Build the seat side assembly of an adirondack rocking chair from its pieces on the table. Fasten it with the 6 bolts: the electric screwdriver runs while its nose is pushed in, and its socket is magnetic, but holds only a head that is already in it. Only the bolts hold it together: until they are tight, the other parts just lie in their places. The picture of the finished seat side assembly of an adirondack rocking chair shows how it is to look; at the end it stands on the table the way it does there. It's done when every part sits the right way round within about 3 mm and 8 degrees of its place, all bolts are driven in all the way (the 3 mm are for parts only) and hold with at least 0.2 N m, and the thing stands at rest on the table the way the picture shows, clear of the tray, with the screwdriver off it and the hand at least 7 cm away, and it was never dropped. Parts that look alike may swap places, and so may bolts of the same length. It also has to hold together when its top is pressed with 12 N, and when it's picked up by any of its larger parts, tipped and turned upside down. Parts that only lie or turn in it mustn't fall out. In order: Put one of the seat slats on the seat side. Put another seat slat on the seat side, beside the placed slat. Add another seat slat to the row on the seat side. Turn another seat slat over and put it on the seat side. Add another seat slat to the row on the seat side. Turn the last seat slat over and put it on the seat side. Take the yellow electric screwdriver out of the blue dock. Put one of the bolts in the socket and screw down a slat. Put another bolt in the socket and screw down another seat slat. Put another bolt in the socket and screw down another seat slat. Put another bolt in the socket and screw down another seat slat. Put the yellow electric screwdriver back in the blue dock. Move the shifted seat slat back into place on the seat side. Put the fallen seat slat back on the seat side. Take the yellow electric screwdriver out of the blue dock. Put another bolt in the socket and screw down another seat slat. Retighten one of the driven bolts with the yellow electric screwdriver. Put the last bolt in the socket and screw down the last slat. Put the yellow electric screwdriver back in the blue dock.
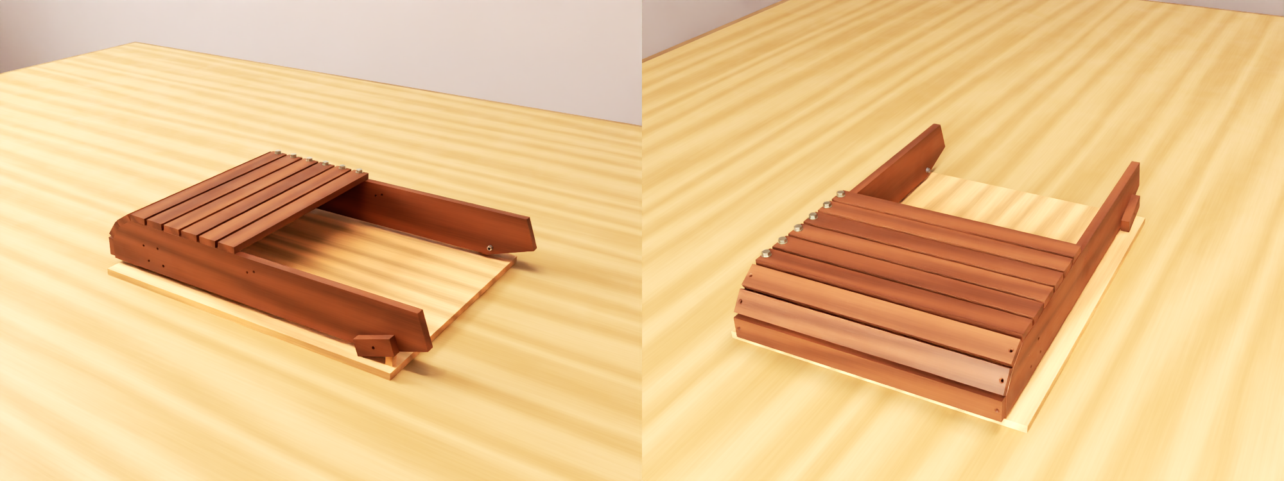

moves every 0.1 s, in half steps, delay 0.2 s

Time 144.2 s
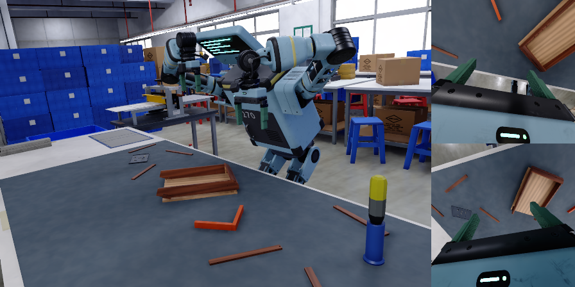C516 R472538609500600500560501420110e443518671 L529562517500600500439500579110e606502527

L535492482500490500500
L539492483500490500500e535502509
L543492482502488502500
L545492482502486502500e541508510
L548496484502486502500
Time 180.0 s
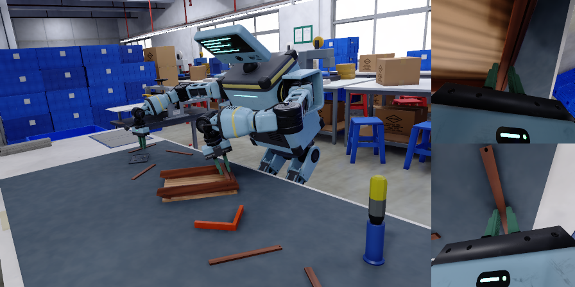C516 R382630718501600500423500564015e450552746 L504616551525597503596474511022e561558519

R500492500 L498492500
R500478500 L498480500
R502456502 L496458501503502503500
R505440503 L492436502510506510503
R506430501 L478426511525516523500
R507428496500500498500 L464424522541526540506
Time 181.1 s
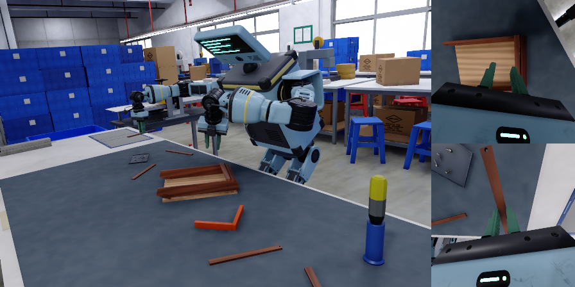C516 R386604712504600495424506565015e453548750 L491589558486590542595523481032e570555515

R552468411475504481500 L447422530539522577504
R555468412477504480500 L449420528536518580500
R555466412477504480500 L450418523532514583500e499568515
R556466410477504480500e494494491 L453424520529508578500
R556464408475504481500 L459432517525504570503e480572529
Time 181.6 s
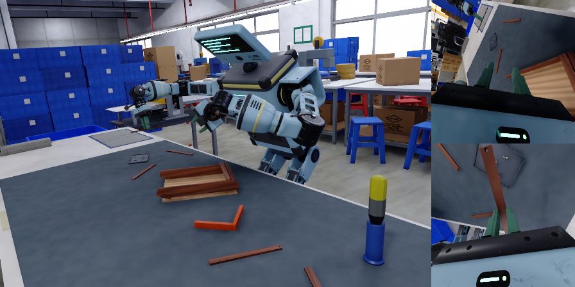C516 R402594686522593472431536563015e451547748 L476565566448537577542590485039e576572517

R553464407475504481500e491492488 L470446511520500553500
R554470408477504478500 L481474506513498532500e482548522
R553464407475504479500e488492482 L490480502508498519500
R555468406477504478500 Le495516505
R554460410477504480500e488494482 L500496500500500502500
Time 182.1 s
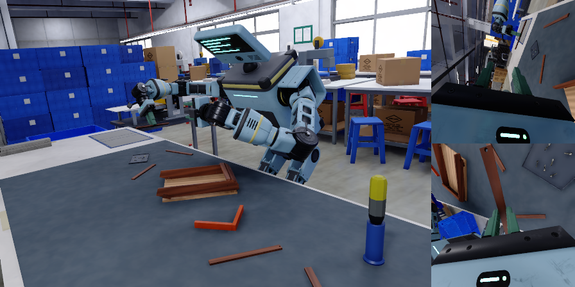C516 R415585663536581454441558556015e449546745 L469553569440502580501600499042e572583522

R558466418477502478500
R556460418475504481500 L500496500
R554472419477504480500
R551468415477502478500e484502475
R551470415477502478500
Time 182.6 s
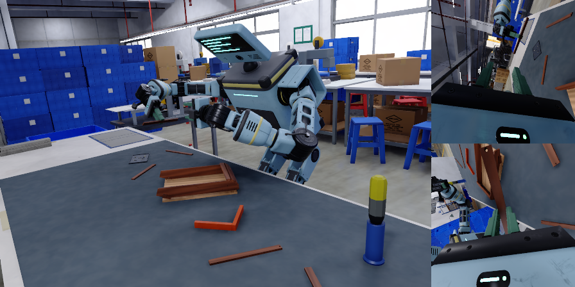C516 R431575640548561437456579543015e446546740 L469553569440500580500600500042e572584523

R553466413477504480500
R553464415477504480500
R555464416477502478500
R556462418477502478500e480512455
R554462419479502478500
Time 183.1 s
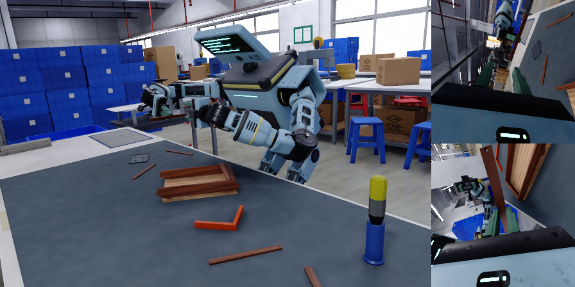C516 R446566616556536426474593526015e441548731 L469552569440500580500600500042e572584523

R552460419479502480500
R547462422477500480500
R542470428479500480500
R530478442484502485500
R520484461490502490500
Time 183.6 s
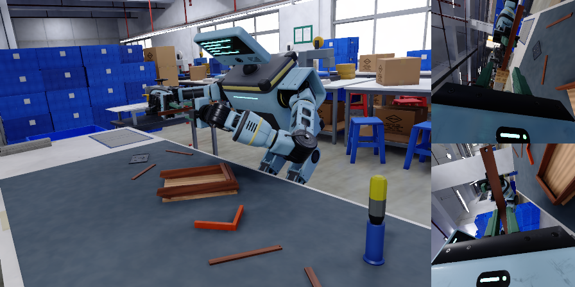C516 R460556594561509421494600507015e436553716 L469552569440500580500600500042e571585523

R510492481
R505498495
hold
hold
hold
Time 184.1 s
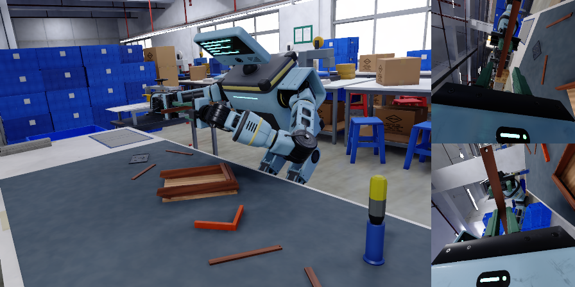C516 R464553587560500420500600500015e435558708 L469553569440500580500600500042e571585523

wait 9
L497500505500500500495
L489500517
L480500531500500500493
L472502539
L468504540502500500496
L471502537e472498510
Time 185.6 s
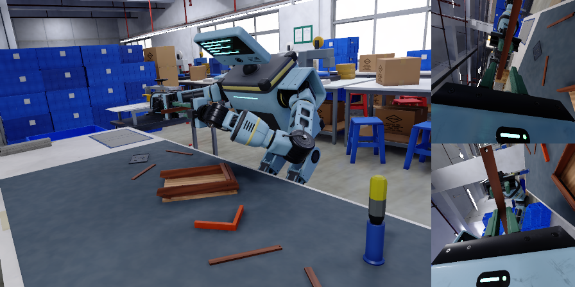C516 R464553587560500420500600500015e435558708 L467553572440500580500600500030e569586524

L478502531
L485502524
L487502517
L492500510
L495498507
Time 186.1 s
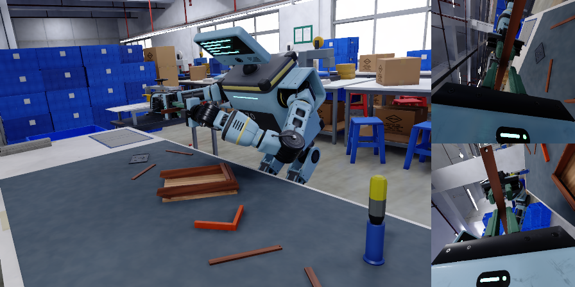C516 R464553587560500420500600500015e435558708 L460553581440499580500600501026e562586526

hold
L498498502
L498500502
L498500500500500500482
hold
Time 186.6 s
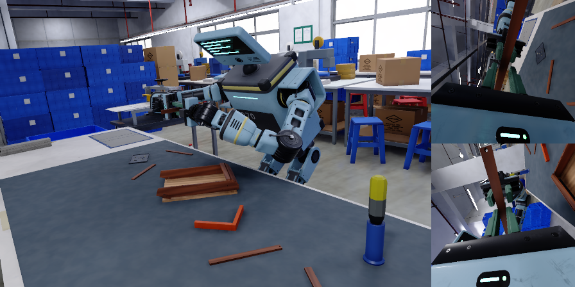C516 R464553587560500420500600500015e435558708 L458553583440499580500600501026e560586527

L500500500
hold
hold
hold
hold
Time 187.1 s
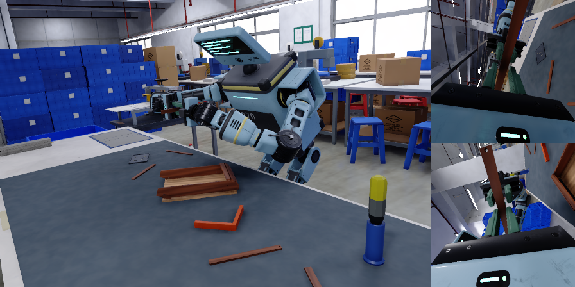C516 R464553587560500420500600500015e435558708 L458553583440499580500600501018e560586527

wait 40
R500500500500500500515
hold
hold
hold
R498500500 L502500498
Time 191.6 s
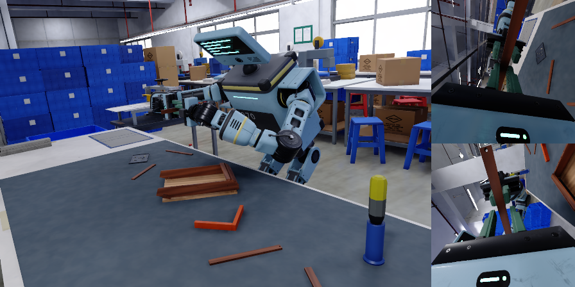C516 R464553587560500420500600500030e435558708 L458553583440500580500600501015e560586527

R492500510 L506500490
R484498522 L516500480500500498500
R472502539499500504500 L532508467499502488500e534486478
R459508554499500513500 L544522460496502474500
R450524564498498529500 L545544480492500446500
R445538569498496547505 L537566508487498421500
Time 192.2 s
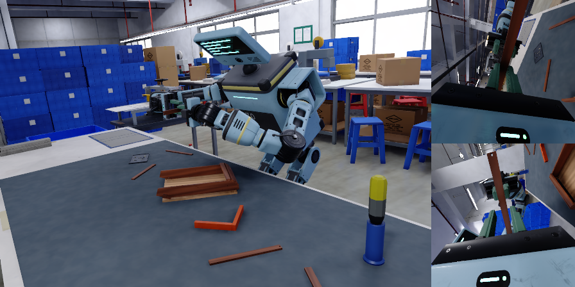C516 R461553592560501420499600500030e435558712 L462554579441502580504600501015e564585525

R440550574497492562500 L532576524484492409500
R437556577499486570500 L529580529482484408500e480416484
R439558579499482570500 L530578526479478411500
R441558578501478569500 L532576524477472411500
R439558577501474569500e510484527 L534576525473466414500
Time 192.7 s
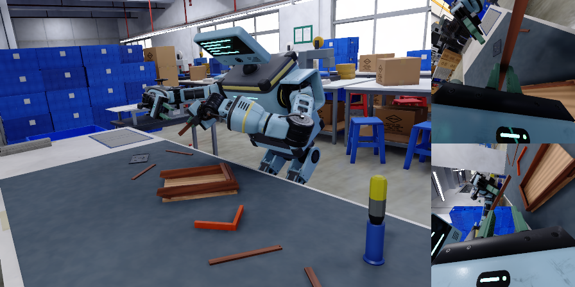C516 R445564611558527423454589496035e439555726 L472571581454549574568573494015e568566517

R437556575502470567500 L534572525468462417500e434438525
R435556576503466563500 L538568524463458422500
R431556576505462562505 L538564523458456427500
R433560580509458559500 L538564523457456436500e421464552
R437552579508456558500 L531550522458458446500
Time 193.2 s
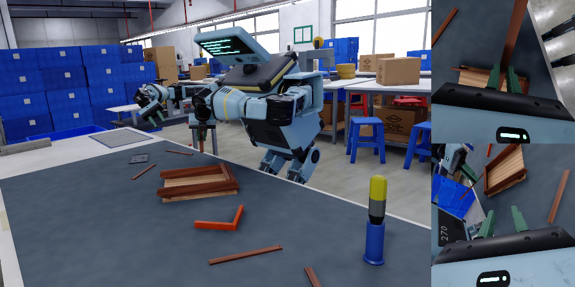C516 R428579632548561437413545477035e442551733 L481591587490589544599504514015e552550522

R441552578512454555500 L523534513467470462500
R437556579513450552500 L514522507478480476500
R433556578516446548500 L506512501489490488500
R429554579520444545500
R431552576521442542500
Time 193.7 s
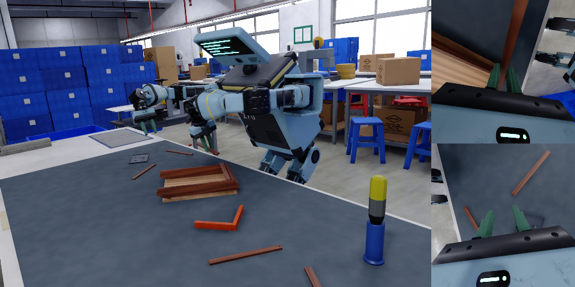C516 R410595654530587461419502442040e443552735 L489603592523596515583473549015e535544534

R432550574523442538504e499498496 L500498502
R439548568523446532500
R447542559524452525497
R462532543518464519500
R477518525511478512500
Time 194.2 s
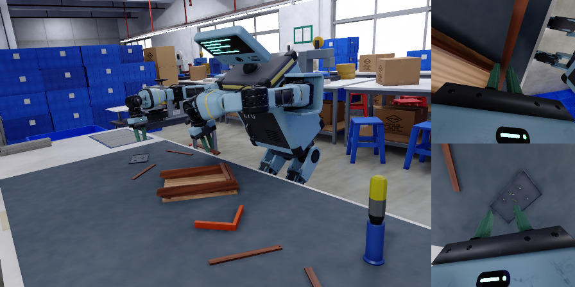C516 R392608675509599490462494408044e443552734 L489603592524596514582472550015e535543535

R490508512505490505500
L500500500
hold
hold
hold
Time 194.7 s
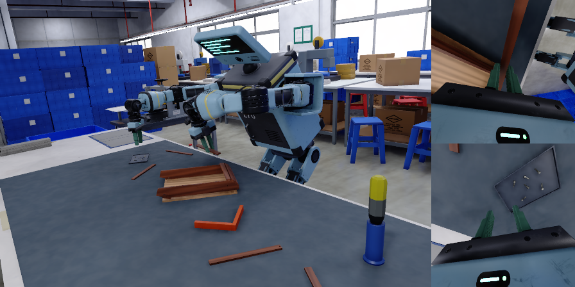C516 R386613682501600500480501402041e443553734 L489604592524596514582472550015e535543535

hold
B500502499
B500505496
B501509493
B501513491
B501516489
B502520487
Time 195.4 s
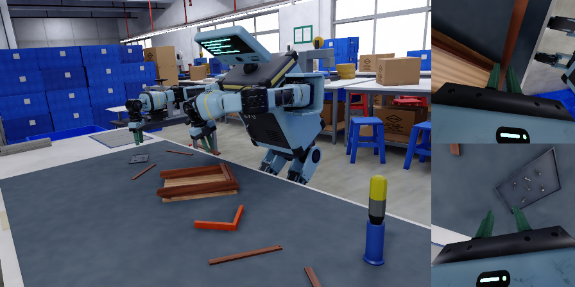C516 R387613683501600500479500402041e445553734 L489604591524596514583472549015e534543534

B502523484
B502525482
B503528480
B503531479
B503533477
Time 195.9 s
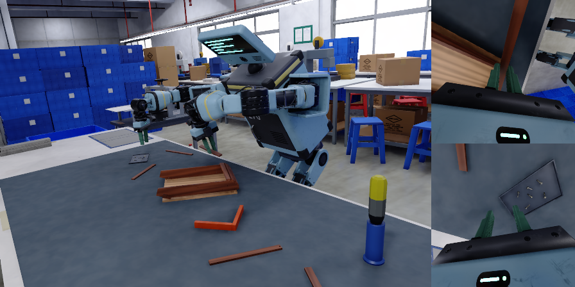C516 R395613683501600500474500404041e455553731 L492604586525596512585472544015e534543526

B503534476
B503536474
B503537474
B504537474
B504538473
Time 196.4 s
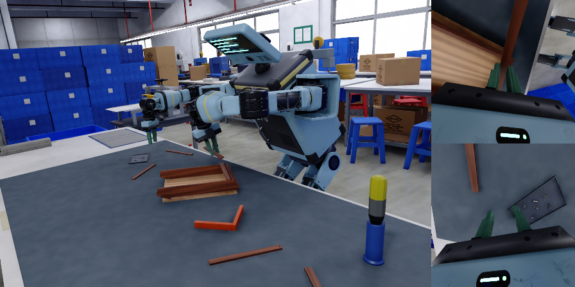C516 R407613682501600500465500406041e471553725 L495604577526596510589472537015e531543514

B504538473
B504538473
B503537474
B503536475
B503535476
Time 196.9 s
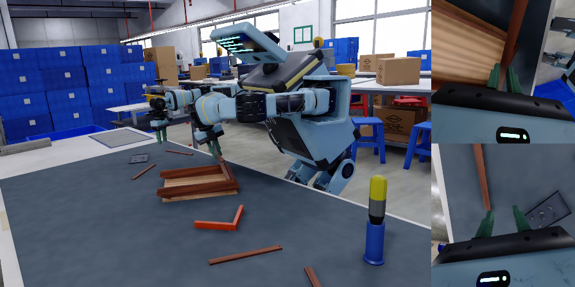C516 R421613680501600500456500410041e489553716 L498604567527596507592472527015e527543500

B503533476
B503531478
B503529480
B502526482
B502523483
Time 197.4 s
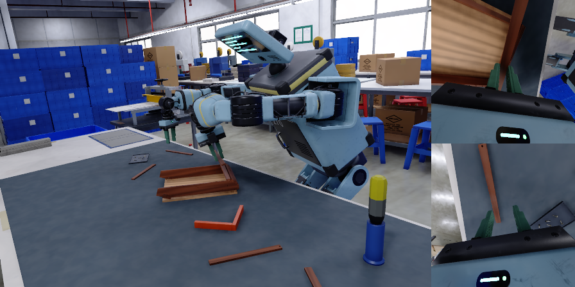C516 R434613677501600500447500415041e506553705 L499604557528596505594472518015e522543487

B502520486
B501517488
B501513491
B501509493
B501506496
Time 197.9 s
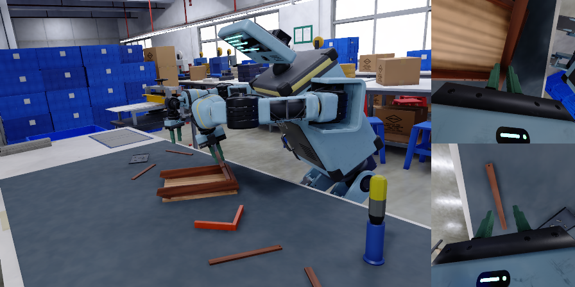C516 R441613675501600500443500418041e514553700 L499604551528596503595472513015e519543481

hold
hold
hold
hold
hold
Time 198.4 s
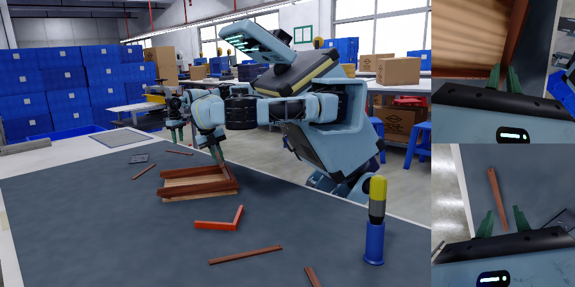C516 R443613674501600500442500419041e515553699 L499604550528596503595472512015e518543479

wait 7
L500502500
L498508502
L499518504
L497532507500502500500
L496538509
